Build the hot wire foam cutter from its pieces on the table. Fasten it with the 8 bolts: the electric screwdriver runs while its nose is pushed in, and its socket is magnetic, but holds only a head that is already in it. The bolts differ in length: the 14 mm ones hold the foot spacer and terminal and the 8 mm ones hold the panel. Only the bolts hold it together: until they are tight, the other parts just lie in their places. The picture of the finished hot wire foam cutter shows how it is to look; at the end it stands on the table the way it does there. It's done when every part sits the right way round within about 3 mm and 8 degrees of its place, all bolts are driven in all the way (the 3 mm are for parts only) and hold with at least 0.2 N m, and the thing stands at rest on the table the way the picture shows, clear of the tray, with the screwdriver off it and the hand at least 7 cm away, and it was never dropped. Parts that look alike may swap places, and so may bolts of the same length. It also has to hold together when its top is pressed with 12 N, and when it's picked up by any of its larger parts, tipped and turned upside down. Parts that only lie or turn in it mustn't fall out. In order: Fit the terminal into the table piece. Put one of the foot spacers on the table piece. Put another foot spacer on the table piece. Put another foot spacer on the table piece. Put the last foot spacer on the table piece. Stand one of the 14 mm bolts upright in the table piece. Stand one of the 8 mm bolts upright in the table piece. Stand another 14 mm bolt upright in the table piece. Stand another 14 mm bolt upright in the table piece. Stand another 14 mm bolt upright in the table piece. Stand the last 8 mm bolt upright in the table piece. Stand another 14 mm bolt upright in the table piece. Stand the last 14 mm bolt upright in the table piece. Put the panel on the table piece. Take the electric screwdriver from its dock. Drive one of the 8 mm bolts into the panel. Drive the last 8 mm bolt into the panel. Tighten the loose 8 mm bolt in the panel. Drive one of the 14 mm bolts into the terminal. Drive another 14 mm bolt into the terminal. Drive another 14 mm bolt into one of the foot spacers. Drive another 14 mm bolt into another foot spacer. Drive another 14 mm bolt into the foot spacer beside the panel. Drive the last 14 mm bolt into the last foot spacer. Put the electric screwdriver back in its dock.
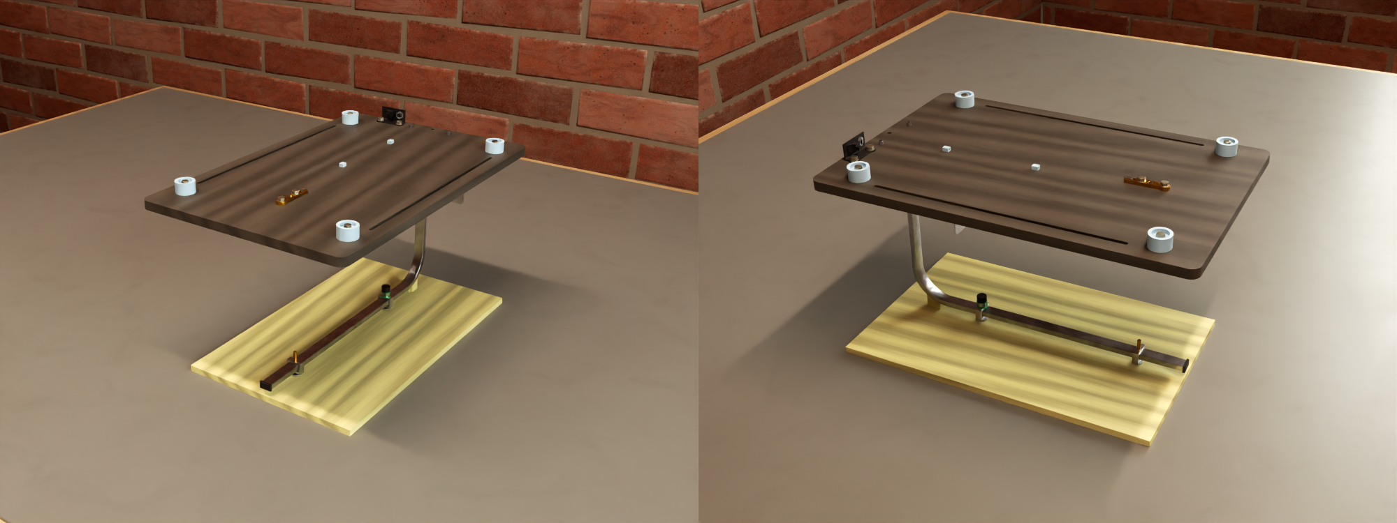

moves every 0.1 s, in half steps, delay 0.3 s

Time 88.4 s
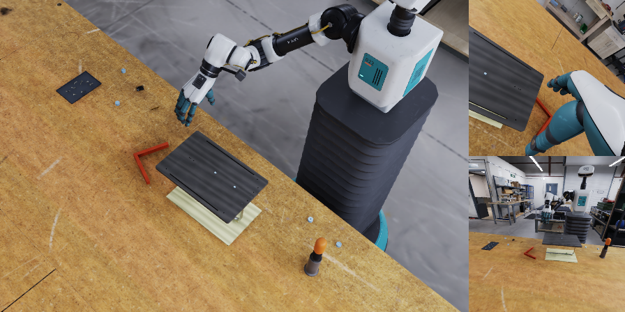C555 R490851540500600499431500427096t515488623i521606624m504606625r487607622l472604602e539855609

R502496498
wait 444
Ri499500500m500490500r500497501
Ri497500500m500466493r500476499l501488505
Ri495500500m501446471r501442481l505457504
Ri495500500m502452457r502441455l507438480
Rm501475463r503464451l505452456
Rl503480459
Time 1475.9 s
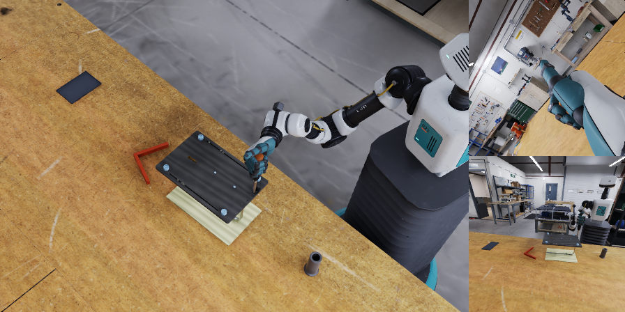C555 R539836473528493404404497472000t564596580i522532566m505530565r489531568l472539571e604893557

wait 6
R504496500
R504500500
R504504498
R504508498
R504510496
hold
hold
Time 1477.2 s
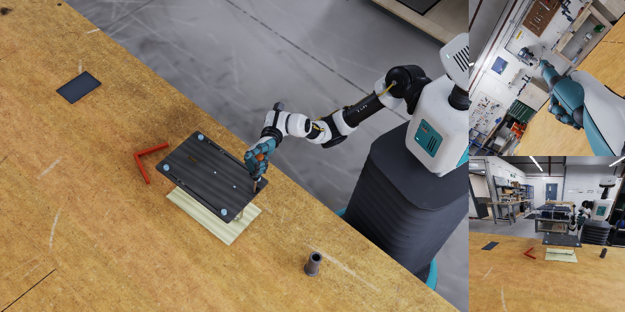C555 R539837473528493404404497472000t564596580i522532566m505530565r489531568l472539571e604893557

hold
R502504498
hold
R502506498
hold
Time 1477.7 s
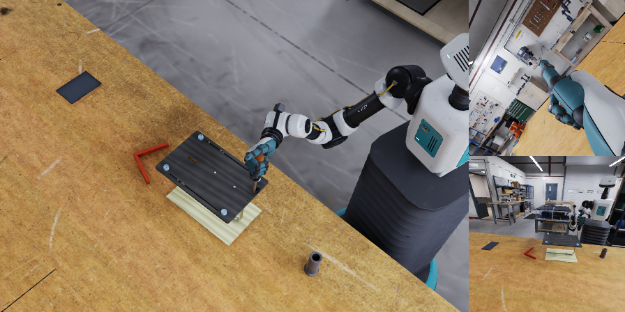C555 R540837472528494404404496472000t564596580i522532566m505530565r489531568l472539571e605893557

hold
hold
hold
hold
R502506500
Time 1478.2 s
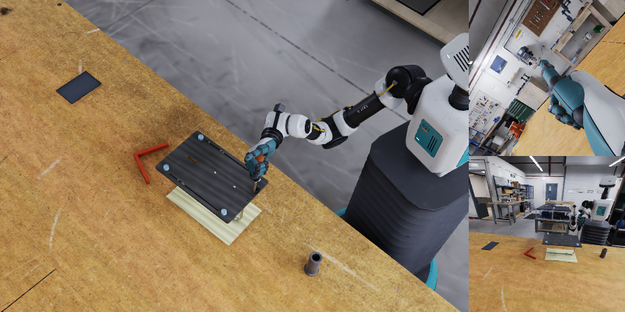C555 R540838472528495404404496472000t564596580i522532566m505530565r489531568l472539571e605893557

hold
hold
hold
hold
hold
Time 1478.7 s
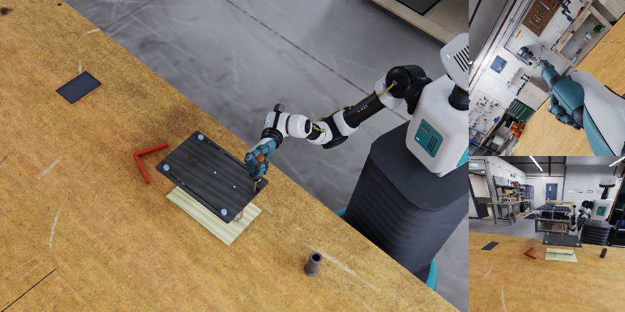C555 R540838472528494404404496472000t564596580i522532566m505530565r489531568l472539571e605893557

hold
hold
hold
R502504498
hold
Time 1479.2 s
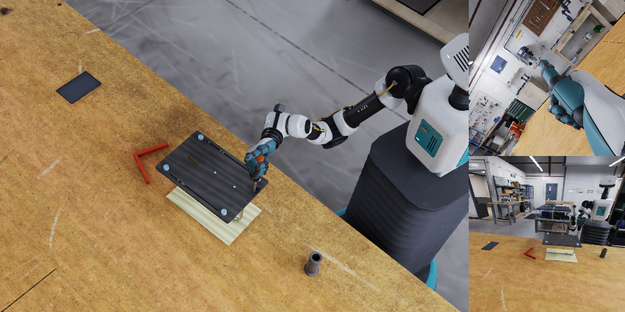C555 R540838472528494404404496472000t564596580i522532566m505530565r489531568l472539571e605893557

hold
R502506498
Rr500502495
Rm500504494r500502495l500500499
hold
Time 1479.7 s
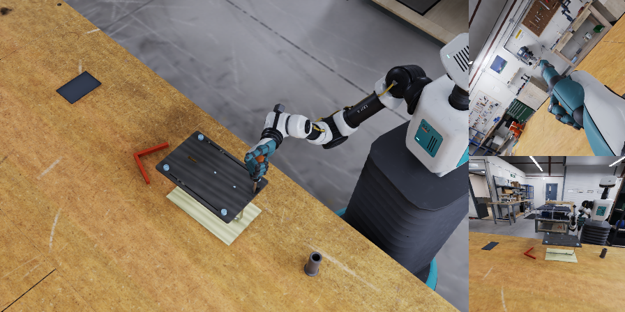C555 R540838472528494404404496472000t564596580i522531565m505529564r489531567l472539571e605893557

hold
hold
hold
hold
hold
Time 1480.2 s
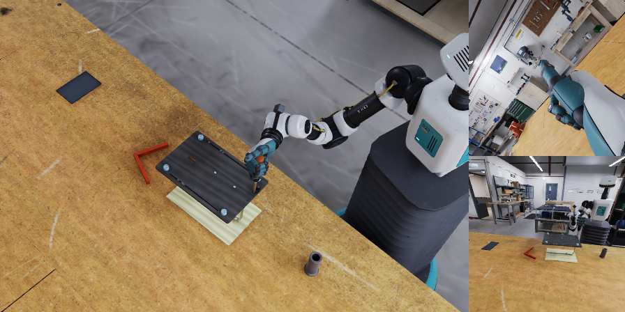C555 R540838472528495404404496472000t564596580i522532566m505529564r489531567l472539571e605893557

hold
hold
R502502500498498498500
R502498500
R502496502498496498500
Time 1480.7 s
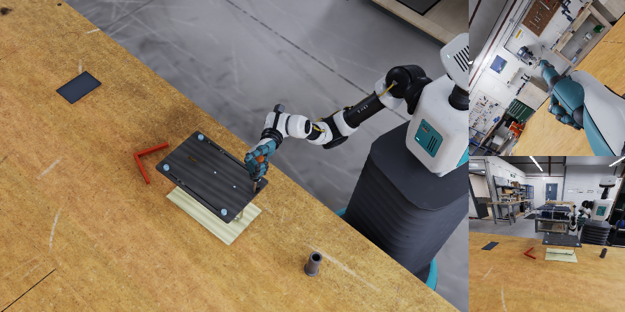C555 R540838472528495404404496472000t564596580i522532566m505529564r489531567l472539571e605893557

R502494504
R502496504500496498500
hold
hold
hold
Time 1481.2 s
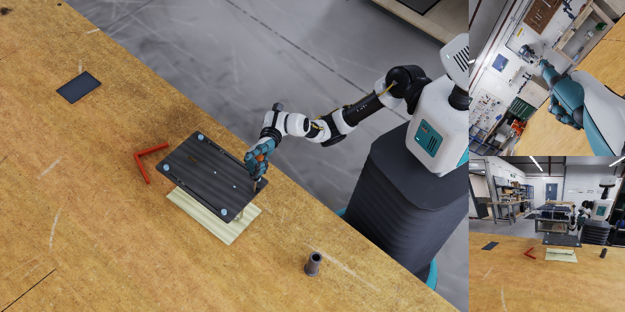C555 R540837473530494405405497470000t564596580i522532565m505529564r489531567l472539571e604893558

hold
hold
hold
R502496498
hold
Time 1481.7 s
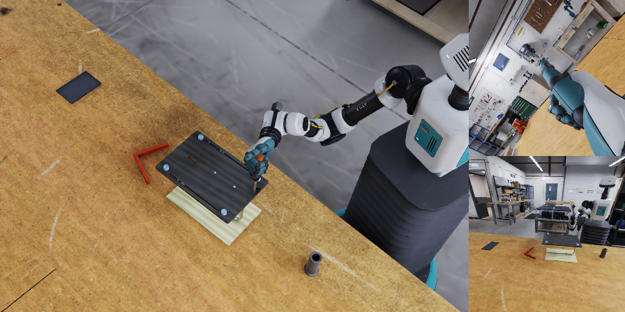C555 R540837473531494405405497469000t564596580i522532565m505529564r489531567l472539571e603892559

R504494498
R504494500
R504492500
hold
R504490500
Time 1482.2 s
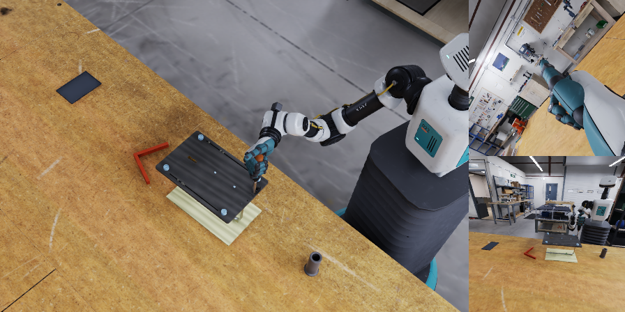C555 R540837473531494405405497469000t564596580i522532565m505529564r489531567l472539571e603892559

hold
R504490502
R504490502
hold
hold
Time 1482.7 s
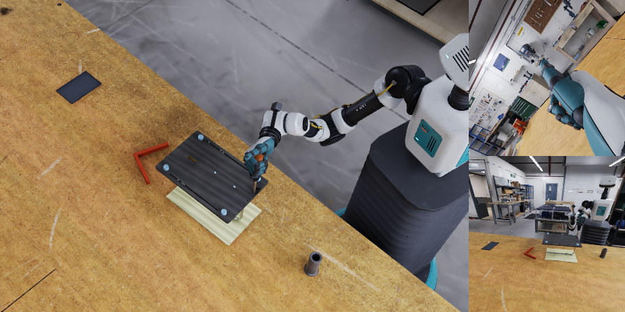C555 R540837473531493405405497469000t564596580i522532565m505529564r489531567l472539571e603892559

R504496498
hold
hold
hold
hold
hold
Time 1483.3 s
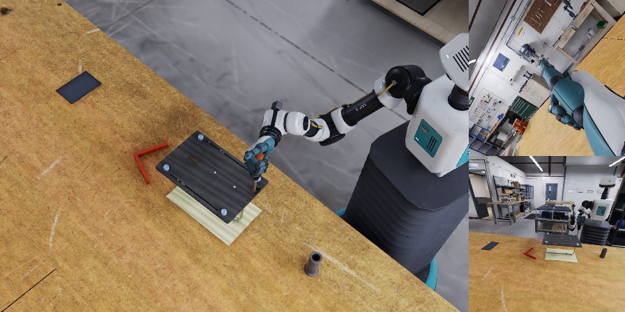C555 R540836473531493405405497469000t564596580i522532565m505529564r489531567l472539571e603892559

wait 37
R502492500
R502488500
R502484500
R504482500
R511480505
R518480516500500502500
R522484522
R520490520
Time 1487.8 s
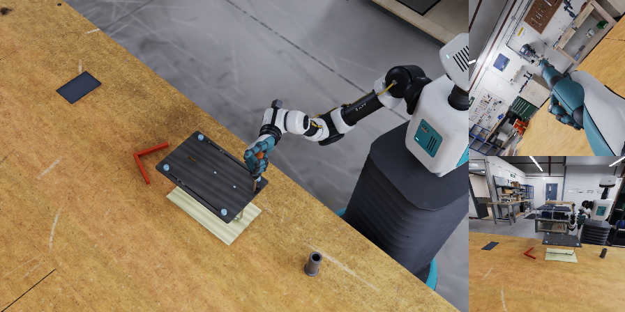C555 R539834473531493405405497469000t564596580i522532565m505529564r489531567l472539571e602891558

R515496512
R511502505
R506502501
hold
hold
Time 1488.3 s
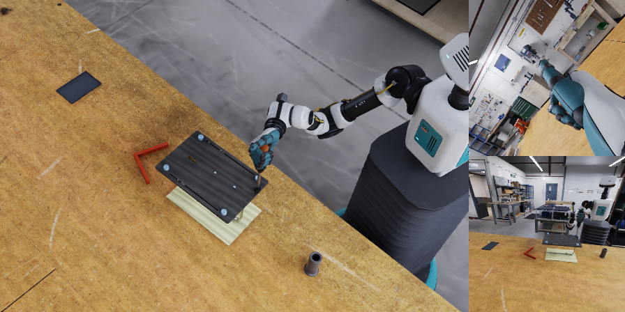C555 R543832477531493405405497469000t564596580i522532565m505529564r489531567l472539571e602891565

hold
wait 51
R504498498
R504502498
R502508498
R502510500
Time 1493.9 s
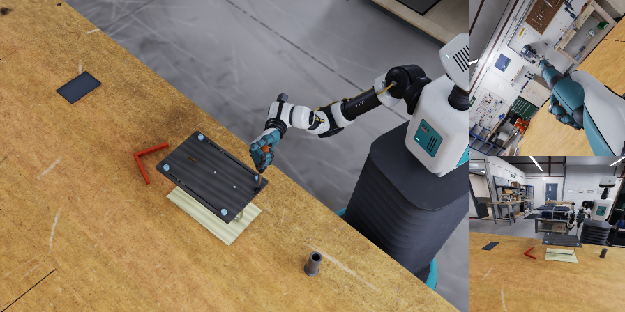C555 R544833478531493405405497469000t564596580i522532565m505529564r489531567l472539571e603891566

hold
hold
hold
hold
hold
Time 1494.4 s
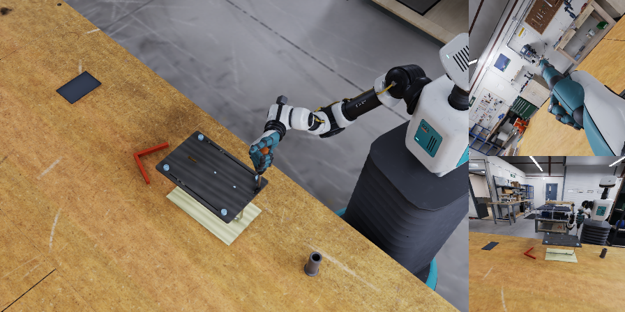C555 R543835478531493405405497469000t564596580i522532565m505529564r489531567l472539571e604892567

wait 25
R504500498
R504504498
R502506498
R504506498
R504508498
R504510498
R502506498
R502504496
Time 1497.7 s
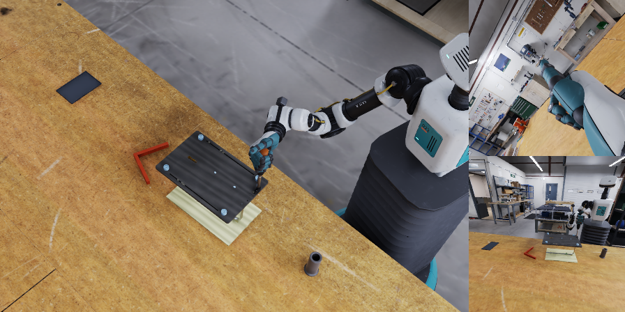C555 R543836477531493405405496469000t564596580i522532565m505529564r489531567l472539571e604892567

hold
R502504498
hold
R502504500
R502504500
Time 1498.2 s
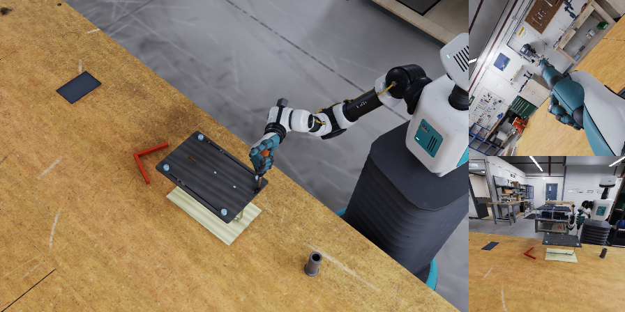C555 R544837477531494405405496469000t564596580i522532566m505529564r489531567l472539571e605892566

R502506498
hold
hold
hold
hold
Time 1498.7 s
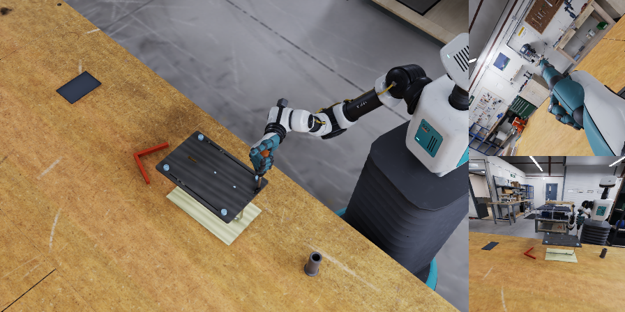C555 R544838477531494405405496469000t564596580i522532565m505529564r489531567l472539571e605893566

hold
hold
R502504500
hold
R502506500
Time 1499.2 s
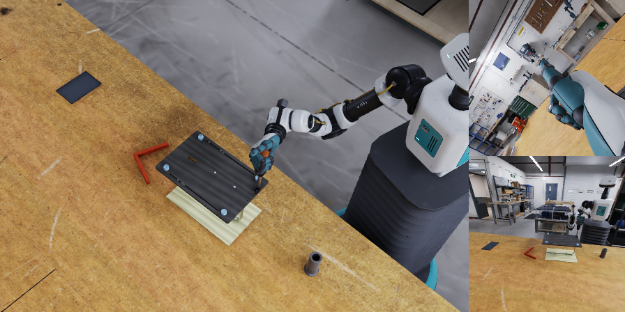C555 R544838477531494405405496469000t564596580i522532565m505529564r489531567l472539571e605893566

hold
hold
Rm500504494r500502495l500500498
hold
hold
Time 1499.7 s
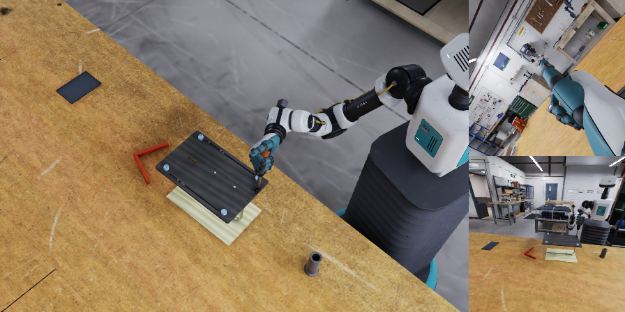C555 R544838477531494405405496469000t564596580i522531565m505529563r489530566l472538571e605893566

hold
hold
hold
hold
hold
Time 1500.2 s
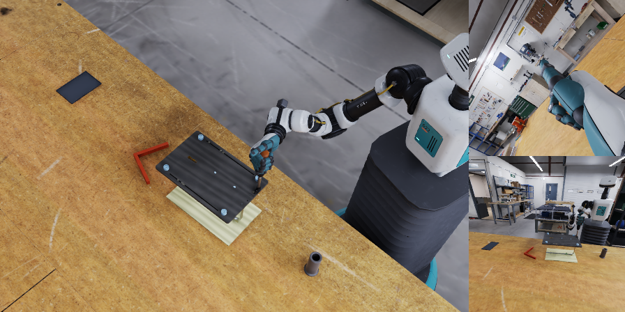C555 R544838477531494405405496469000t564596580i522531565m505529564r489530567l472538571e605893566

R502500500
R502498502500498498500
R502496504500496498500
R500496504
R502496502
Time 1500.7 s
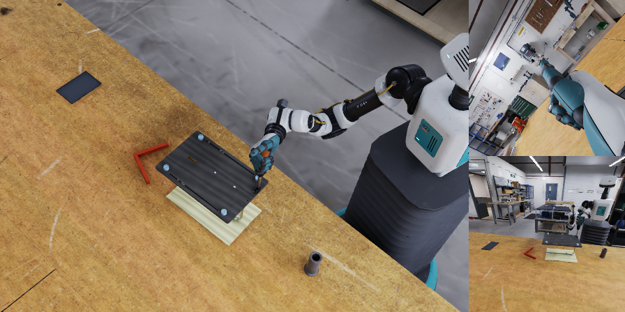C555 R544838477531494405405496469000t564596580i522531565m505529564r489530567l472538571e605893566

hold
R504498500500500500500
hold
hold
hold
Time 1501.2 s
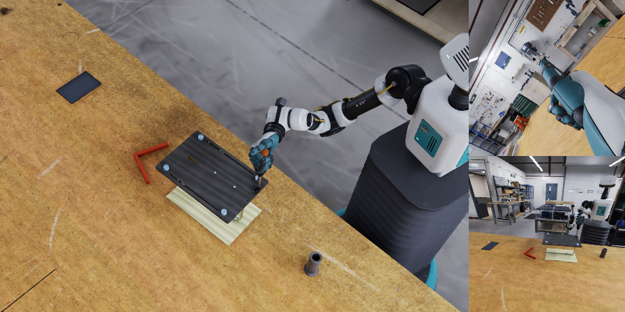C555 R544837477533493406406497467000t564596580i522531565m505529564r489530567l472538571e604892568

R502496500
hold
hold
R502494500
hold
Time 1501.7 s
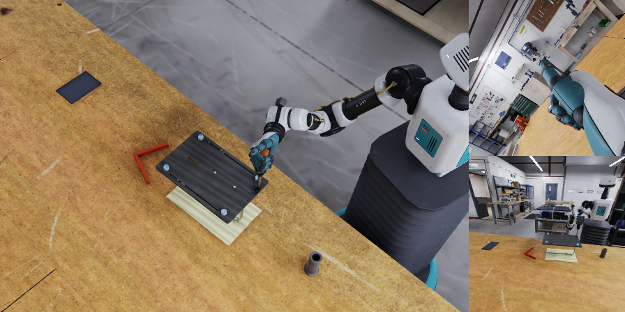C555 R544837477533493406406497467000t564596580i522531565m505529564r489530567l472538571e604892568

hold
R504494500
R504492500
hold
hold
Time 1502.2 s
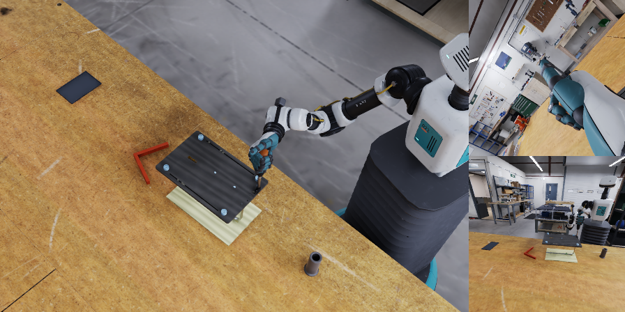C555 R543837477533493406406497467000t564596580i522531565m505529564r489530567l472538571e604892568

R504490500
hold
hold
hold
hold
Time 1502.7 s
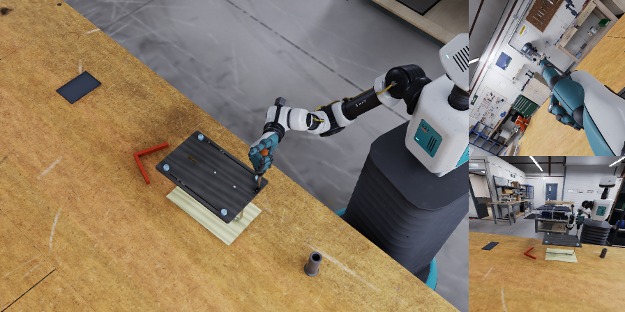C555 R543837478533492406406497467000t564596580i522531565m505529564r489530567l472538571e604891568

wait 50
R504490500
R504486500
R504482498
R500482500
R495478507
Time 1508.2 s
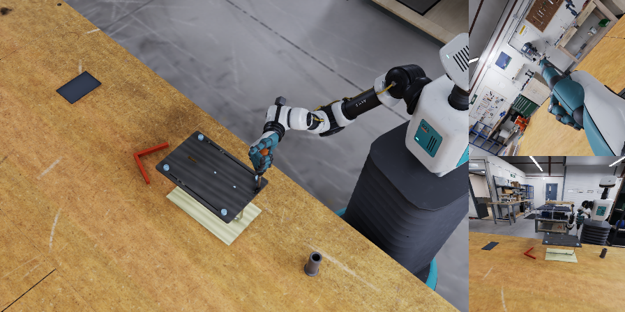C555 R543836478533493406406497467000t564596580i522531565m505529564r489530567l472538571e604891568

R484474520
R464470538502504500500
R443470554504506500500
R433478565504508500500
R431482570504510500500
